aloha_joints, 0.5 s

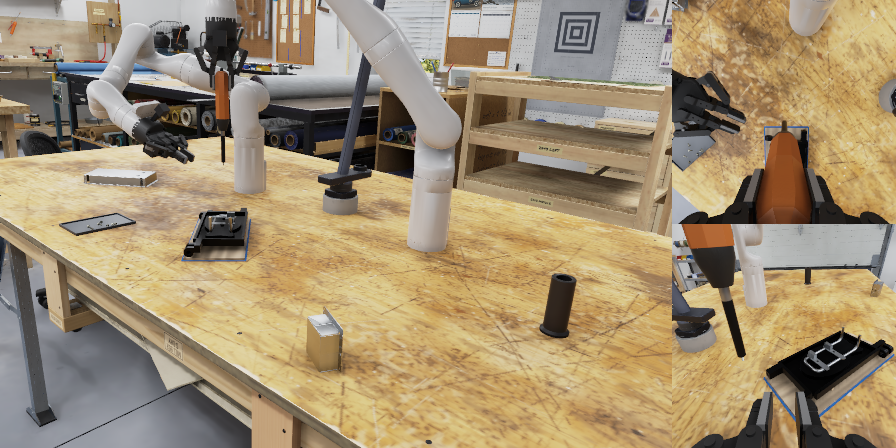R joints -68 72 -65 113 2 60 108, 342 -256 915, -24 89 -39, 97 24 -6, 18. L joints 52 39 -39 50 24 97 51, 270 -181 1110, 0 0 -100, -75 66 0, 32. Camera 1137 976 1203, -72 -62 -31, -67 74 5
[0.908, 0.681, -0.678, 0.868, 0.411, 1.699, 0.884, 0.38, -1.193, 1.254, -1.138, 1.967, 0.035, 1.043, 1.887, 0.21]

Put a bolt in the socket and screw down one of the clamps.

[0.824, 0.642, -0.689, 0.967, 0.394, 1.643, 0.920, 0.00, -0.894, 0.843, -1.042, 1.768, 0.143, 1.039, 1.557, 0.00]
